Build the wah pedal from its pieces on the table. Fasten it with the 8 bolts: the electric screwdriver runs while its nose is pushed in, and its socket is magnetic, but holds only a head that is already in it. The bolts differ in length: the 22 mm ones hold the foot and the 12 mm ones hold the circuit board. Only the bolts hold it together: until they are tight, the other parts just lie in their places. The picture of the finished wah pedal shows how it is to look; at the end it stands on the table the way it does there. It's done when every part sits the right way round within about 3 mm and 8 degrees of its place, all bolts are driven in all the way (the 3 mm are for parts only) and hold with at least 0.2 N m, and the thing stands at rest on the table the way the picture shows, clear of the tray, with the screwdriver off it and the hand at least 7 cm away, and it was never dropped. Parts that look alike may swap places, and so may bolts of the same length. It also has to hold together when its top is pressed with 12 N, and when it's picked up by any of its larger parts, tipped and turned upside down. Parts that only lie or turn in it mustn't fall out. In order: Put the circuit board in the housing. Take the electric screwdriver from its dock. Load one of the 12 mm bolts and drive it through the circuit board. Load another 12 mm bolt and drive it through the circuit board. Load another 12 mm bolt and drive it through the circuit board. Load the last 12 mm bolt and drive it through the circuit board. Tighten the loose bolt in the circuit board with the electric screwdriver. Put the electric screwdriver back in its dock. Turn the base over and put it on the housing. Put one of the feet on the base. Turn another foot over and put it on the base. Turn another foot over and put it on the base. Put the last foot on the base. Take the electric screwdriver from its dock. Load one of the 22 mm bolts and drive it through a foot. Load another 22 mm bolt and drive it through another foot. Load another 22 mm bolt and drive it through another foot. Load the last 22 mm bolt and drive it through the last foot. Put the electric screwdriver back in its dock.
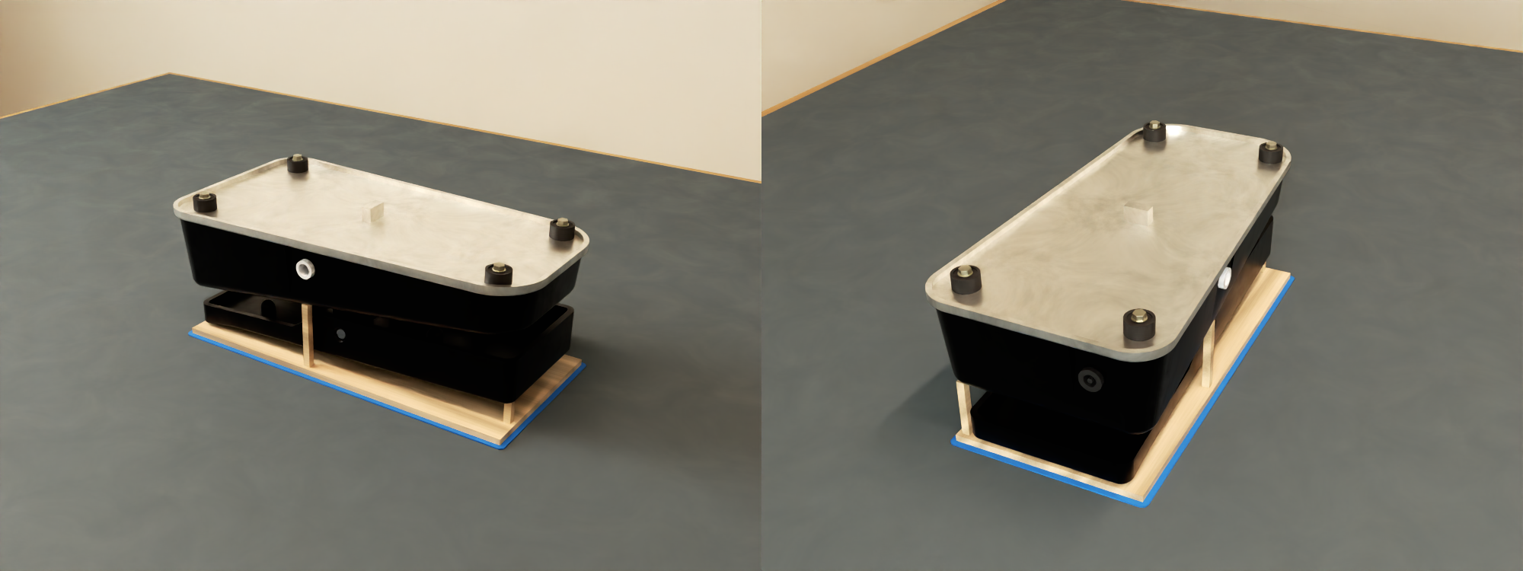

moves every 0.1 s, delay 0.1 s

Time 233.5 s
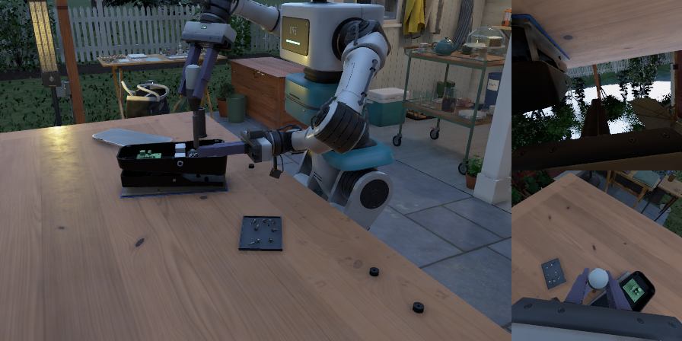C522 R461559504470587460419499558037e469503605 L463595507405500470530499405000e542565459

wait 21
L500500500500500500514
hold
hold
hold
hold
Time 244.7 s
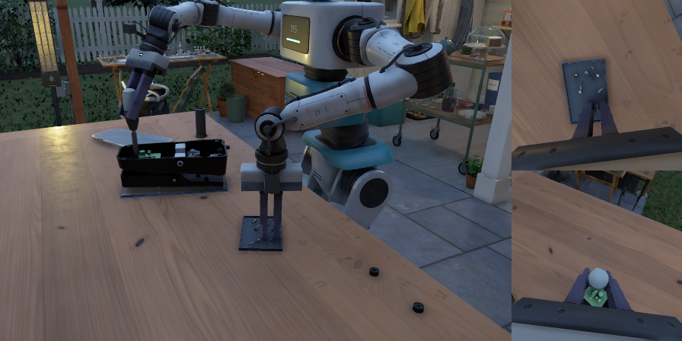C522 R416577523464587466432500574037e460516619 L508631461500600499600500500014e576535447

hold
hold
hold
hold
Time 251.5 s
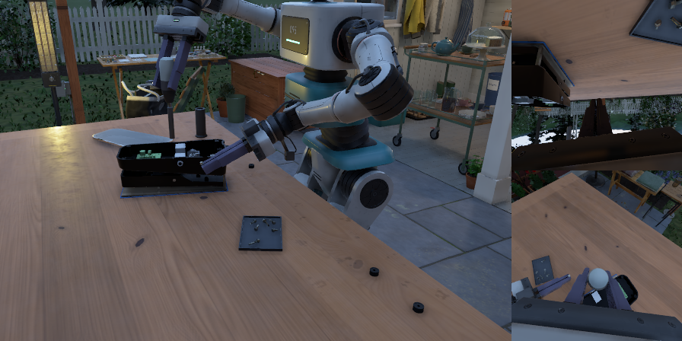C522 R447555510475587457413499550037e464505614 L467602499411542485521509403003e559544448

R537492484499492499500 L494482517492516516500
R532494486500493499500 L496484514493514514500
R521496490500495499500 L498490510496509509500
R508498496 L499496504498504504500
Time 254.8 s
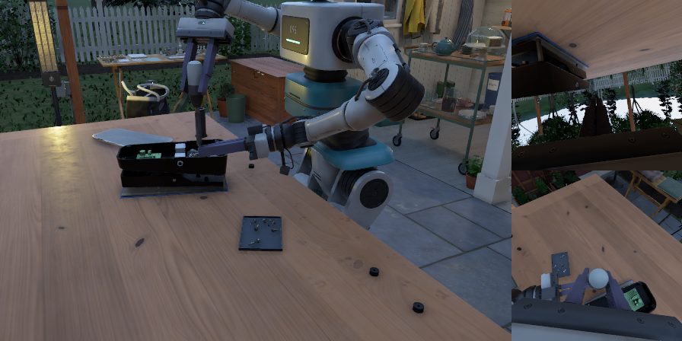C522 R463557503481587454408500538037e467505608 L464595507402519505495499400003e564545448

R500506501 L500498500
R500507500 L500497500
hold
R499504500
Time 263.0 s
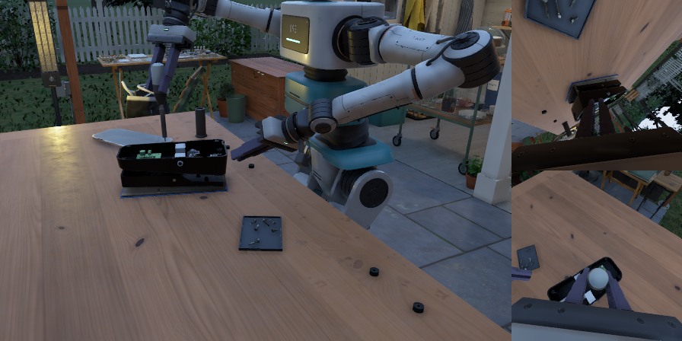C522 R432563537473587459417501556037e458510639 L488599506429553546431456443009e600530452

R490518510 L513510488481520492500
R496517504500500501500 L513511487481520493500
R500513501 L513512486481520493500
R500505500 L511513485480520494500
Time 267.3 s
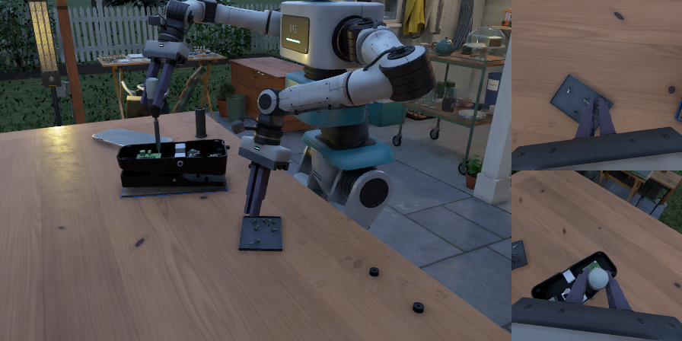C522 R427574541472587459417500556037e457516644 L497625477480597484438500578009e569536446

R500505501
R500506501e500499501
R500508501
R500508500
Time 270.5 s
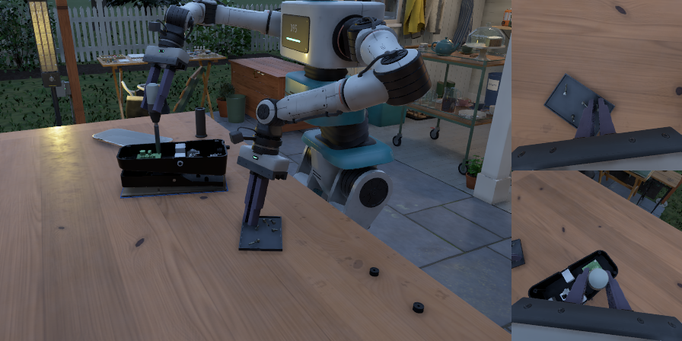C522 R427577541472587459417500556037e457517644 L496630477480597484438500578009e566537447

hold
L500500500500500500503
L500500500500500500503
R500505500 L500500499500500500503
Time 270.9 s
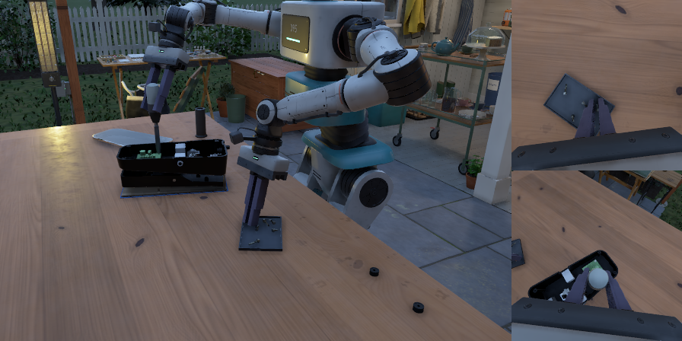C522 R427577541472587459417500556037e457517644 L496630477480597484438500578009e566537447

L500500499500500500503
L499501500500500500495
hold
hold
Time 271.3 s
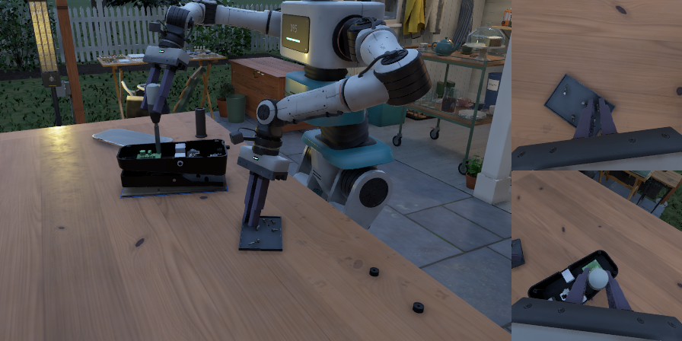C522 R427577541472587459417500556037e457517644 L496630477480597484438500578012e567537447

R499505500 L500500500
L501500501501500499500
L502500502502500498500
L502501501503500496500
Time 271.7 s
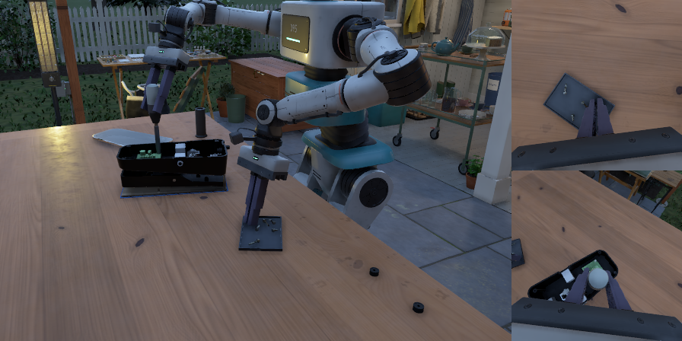C522 R427578541472587459417500556037e457517644 L497630477481597486438500578005e566537447

R499505501 L503502501506500492500
L502502502509500490500
L502502502509500489500
L501502502507500491500
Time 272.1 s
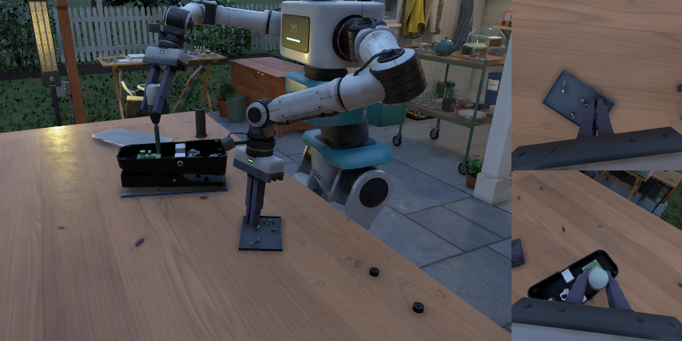C522 R427578541472587459417500556037e457517644 L498631478495600496438500578005e563537447

L500501501504500495500
L499501501502500498500
hold
hold
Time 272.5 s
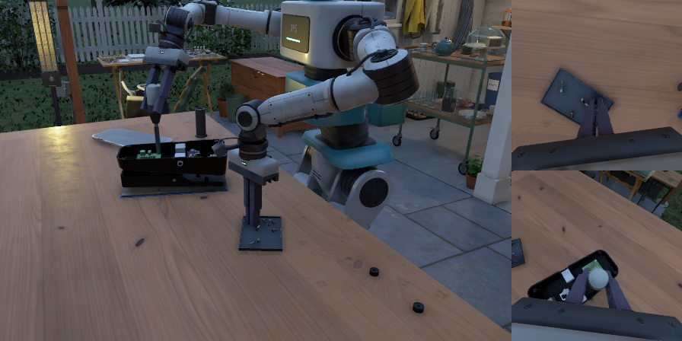C522 R427578541472587458417500556037e457517644 L498631478500600501438500578005e561537447

L500501500500500500500
L500501500500500500495
hold
R500505500
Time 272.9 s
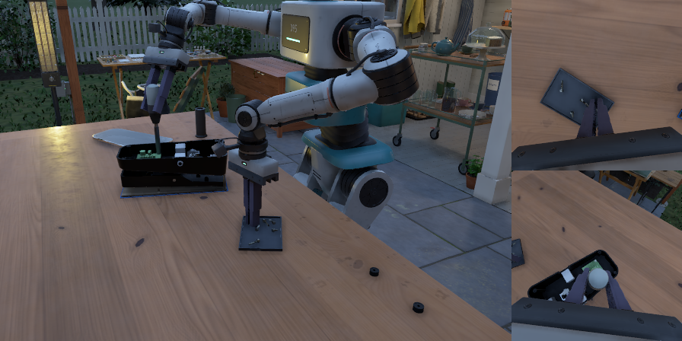C522 R427578541472587459417500556037e457517644 L498631478500600501438500578005e561537447

hold
R499505500
hold
hold
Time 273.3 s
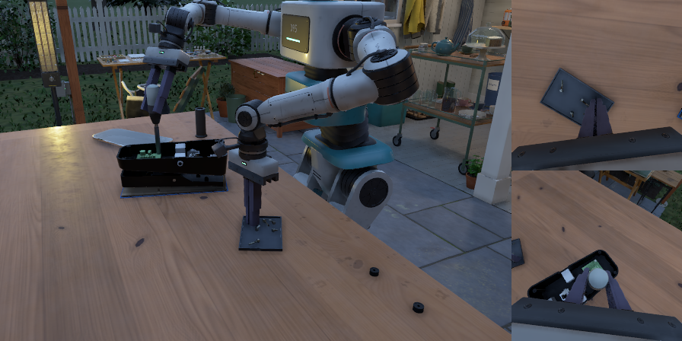C522 R427578541472587459417500556037e457517644 L498631478500600501438499578003e561537447

R499505501
hold
hold
L500499500
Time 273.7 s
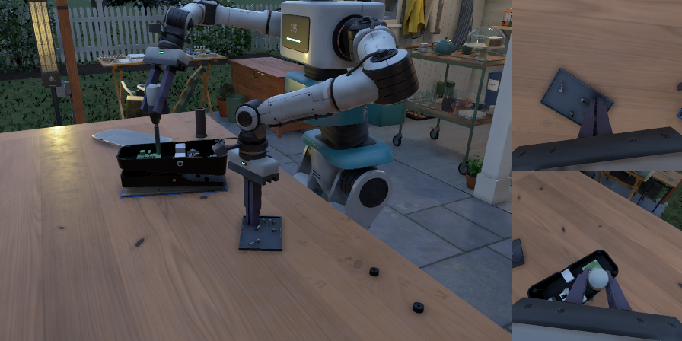C522 R427578542472587459417500556037e457517644 L498631478500600501438499578003e561537447

L500497499
R500505501 L499492499
L499487500
L500486501
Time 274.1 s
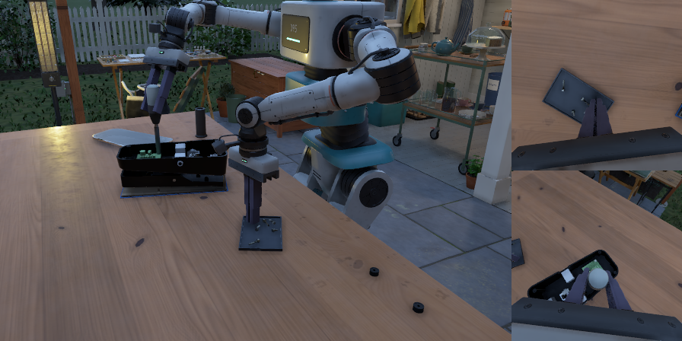C522 R427578542472586459417500556037e457517644 L498628478500600501438499578003e562536447

L501487501
L500490500
hold
hold
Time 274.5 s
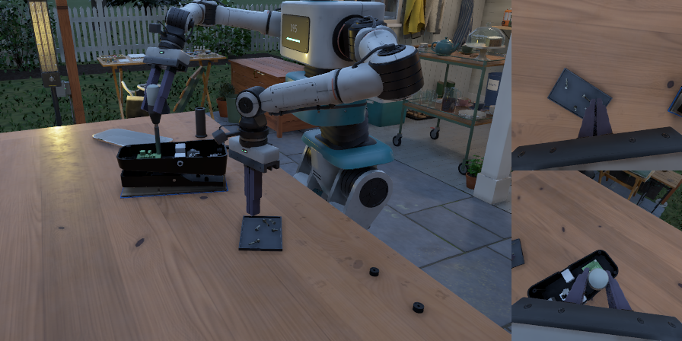C522 R427578542472586458417500556037e457517644 L499624478500600501438499578003e564535447

hold
hold
hold
hold
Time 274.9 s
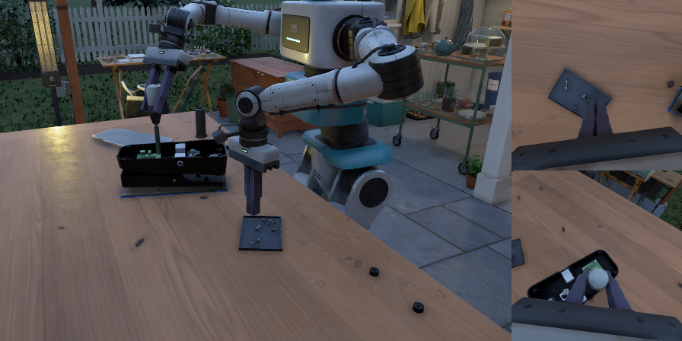C522 R427578542472586458417500556037e457517644 L499624478500600501438499578003e563535447

hold
hold
hold
hold
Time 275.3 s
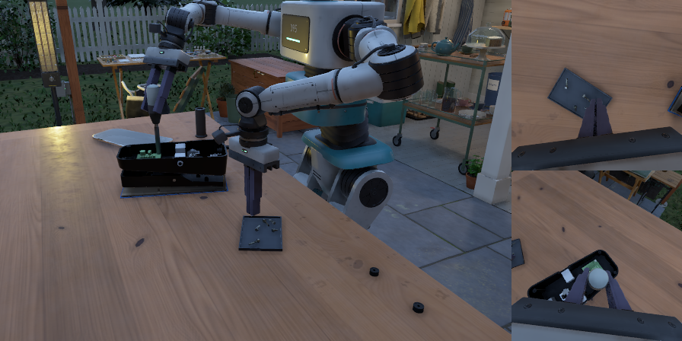C522 R427578542472586458417500556037e457517644 L499624478500600501438499578003e563535447

hold
hold
hold
hold
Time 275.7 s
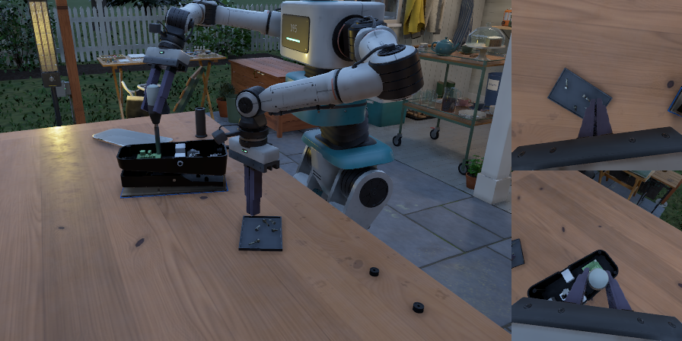C522 R427578542472586458417500556037e457517644 L499624479500600501438499578003e563535447

hold
hold
hold
hold
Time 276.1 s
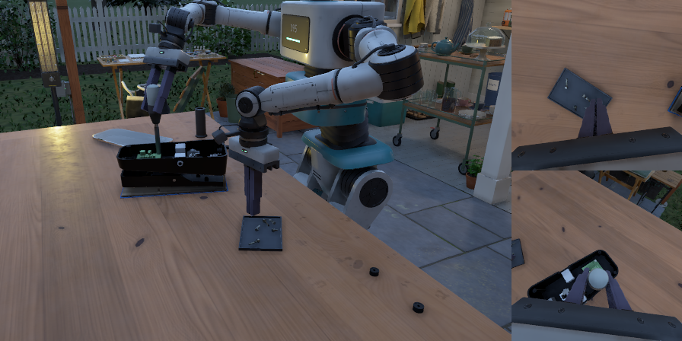C522 R427578542472586458417500556037e457517644 L499624479500600501438499578003e563535447

hold
hold
hold
hold
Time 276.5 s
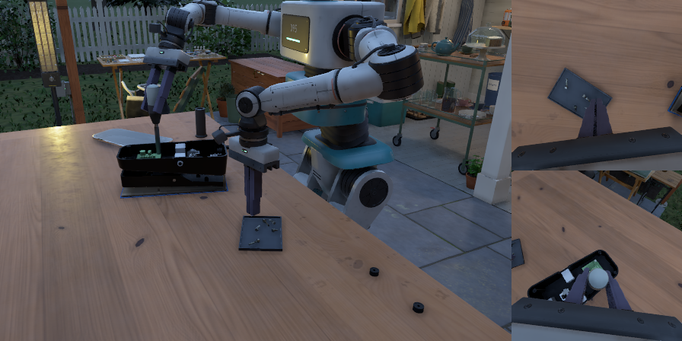C522 R427578542472586458417500556037e457517644 L499624478500600501438499578003e563535447

hold
R499502501
R499499501
R499498501 L498499502502498499500
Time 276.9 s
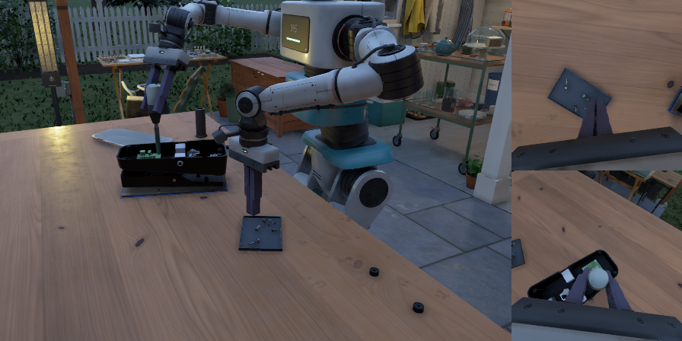C522 R427578542472587458417500556037e457517644 L498624478500600501438499578003e563535447

R499498501 L497498505505496498500
R500495501 L495496507509494496500e494496500
R500490500 L494493510513491495500
R502483498 L490491514517488494500
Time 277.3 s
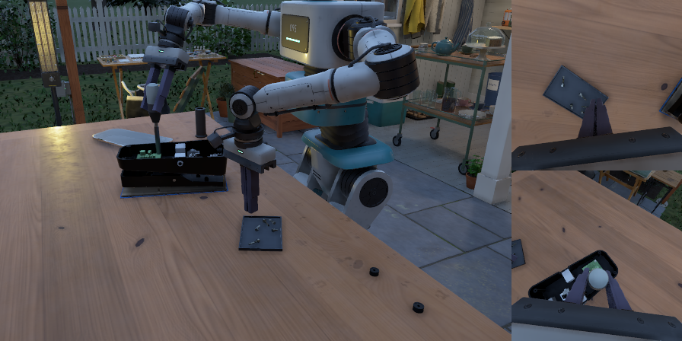C522 R427577542472587458417501556037e457517644 L497623481504599511432495573003e562535447

R504480495500500501500 L486490517520486493500
R508479489499499500500 L482487519522485492500
R513477483498499500500 L479484520523484492500
R520476477498498500500 L478482520524484491500
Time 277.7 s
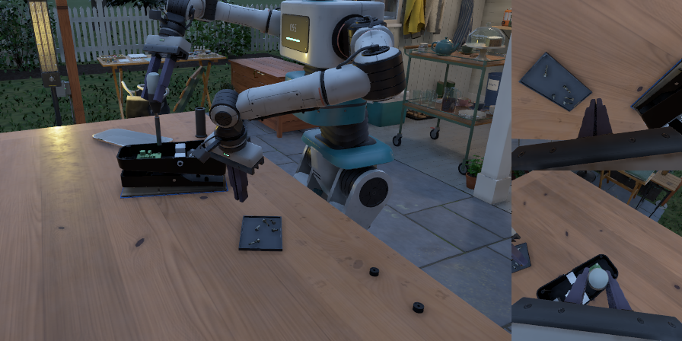C522 R429568538472586458417501556037e457513642 L490617489509590542417484553003e556536448

R525477473498497501500 L476481519524484491500
R529479470499497501500 L474480519524484492500
R533481467499496500500 L473479520524484492500
R534482465499495500500 L473479520524485491500
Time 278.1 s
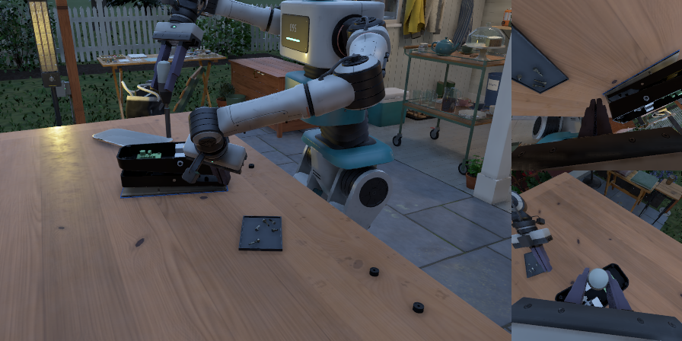C522 R443558524474585455414501552037e460507630 L478608498505565576404483522003e546542451

R533484465500495500500 L474479519524485491500
R532487467501494500500 L477481516523486492500
R530490470501493500500 L480482513521487493500
R527494474501493500500 L484484510519489494500e497511504
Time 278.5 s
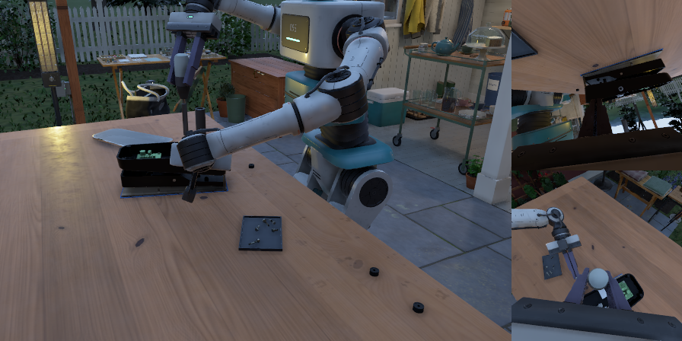C522 R455553511477586454411500545037e463504618 L469600505496538592400491499003e542548454

R522496479501494500500 L487487508516491495500
R513498488501496500500 L492492504509494497500
R504498496
hold
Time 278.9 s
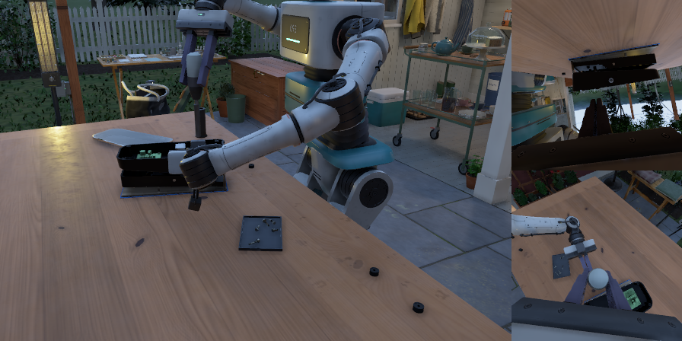C522 R463552503481587454408500538037e467503609 L464595507487521597401499487003e541552455

hold
hold
hold
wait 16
R501501500
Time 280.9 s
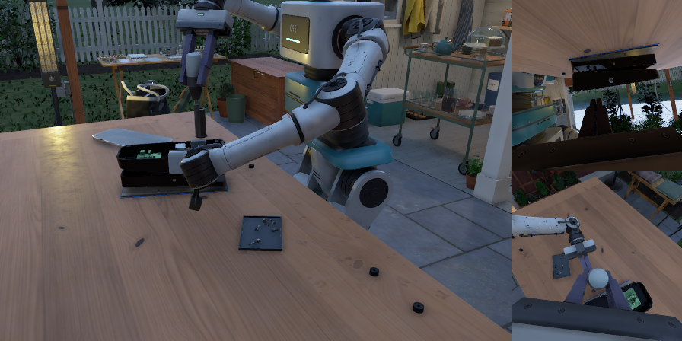C522 R462552503481587454408500538037e467504609 L464595507487521597401499487003e541552455

R501503499e501498500
R500507499
R500510499
R500511500
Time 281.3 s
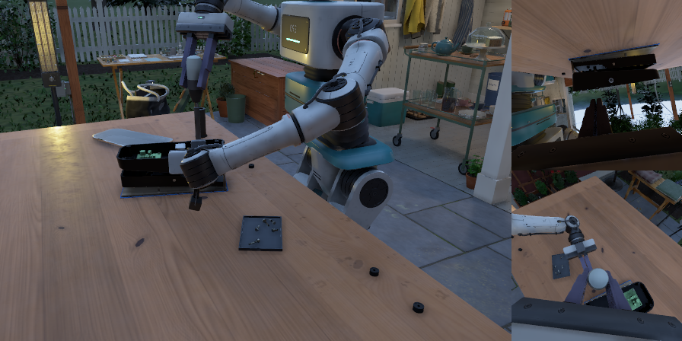C522 R462555503481587454408500538037e467504609 L464595507487521597401499487003e541552455

R500507500
R500504499 L500499500
R501504499
R501505499
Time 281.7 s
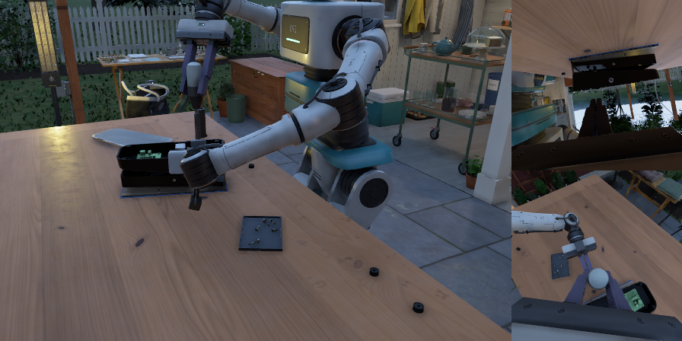C522 R462558503481587454408500538037e466505608 L464595507487521597401499487003e541552455

R501506500
R501506500
R501505501
hold
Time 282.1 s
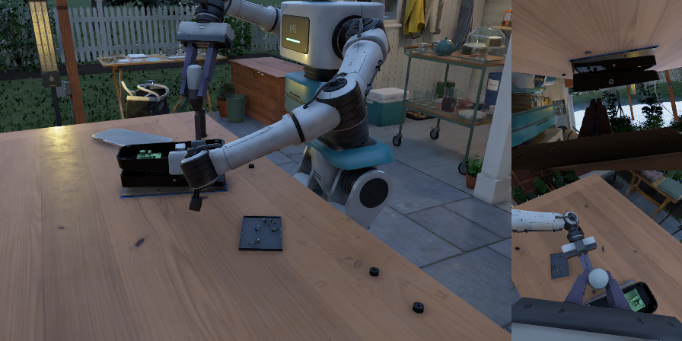C522 R463559503481587454408499538037e466506608 L464596507487522597401499487003e541552455

R500504500
hold
R500503499
hold
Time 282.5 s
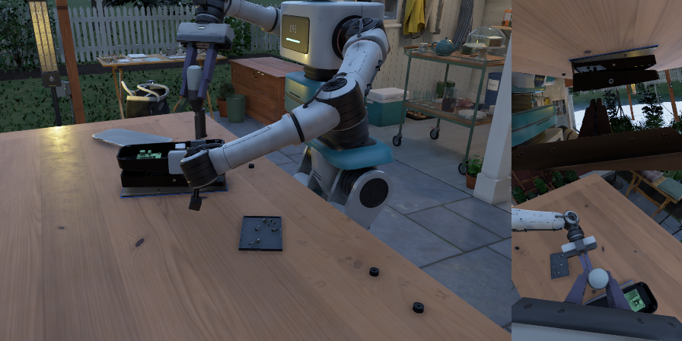C522 R463559502481587454407500538037e466506608 L464596507487522597401499487002e541552455

R501503500
L500497501504500500500
R500504500 L500497502510500501500
L501498503514500502500
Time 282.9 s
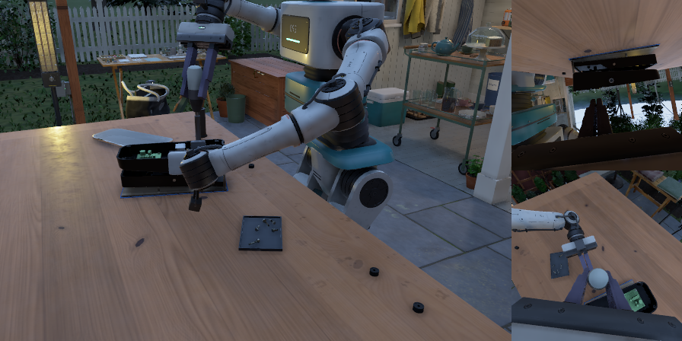C522 R463559503481587454407499538037e466506608 L464595507487519597401499487003e541552455

R499505499 L501498503516500502500
L501497502513500502500
hold
R500504501
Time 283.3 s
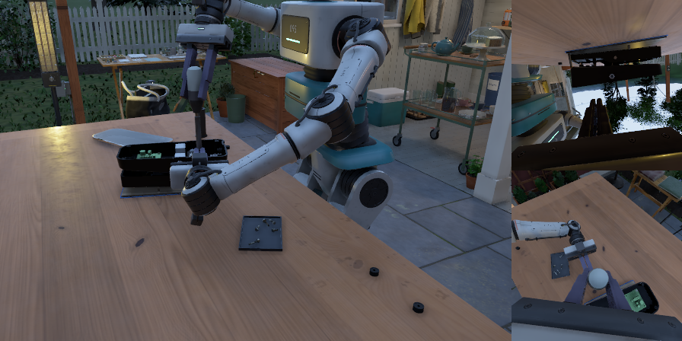C522 R463560502482587454407501538037e466506608 L464595508487500599401499487003e537560460

L500498501501500500500
R500502502 L500498500
R499499502
R499498501
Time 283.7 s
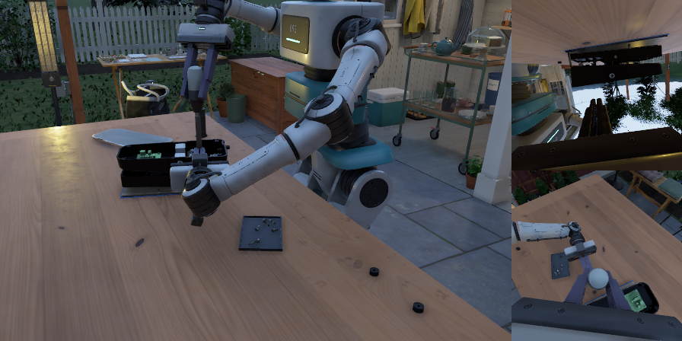C522 R463559502481586453407500538037e466506609 L464595508487499599401499487003e537561460

hold
R500501501
hold
hold
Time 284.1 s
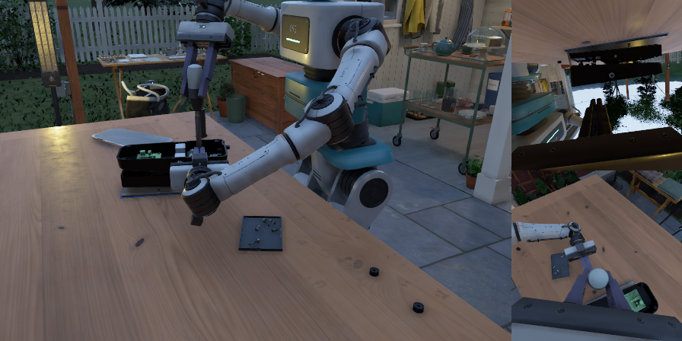C522 R463559502481586453407500538037e466506608 L464595508487499599401499487003e537560460

hold
hold
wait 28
L500499500500500500515
hold
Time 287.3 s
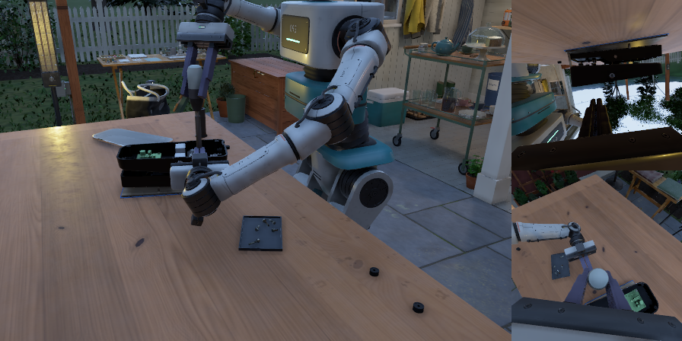C522 R463559503481586453408501538037e466506609 L464595508487500599401499487003e537560460

hold
hold
hold
hold
